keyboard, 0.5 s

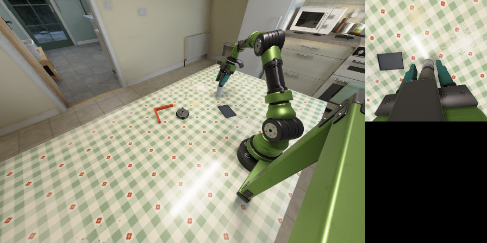R 260 419 780, -32 94 -12, -37 0 93, 51. Camera 547, 0 73 69, 100 0 0

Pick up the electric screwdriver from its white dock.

> d1 w1 x25
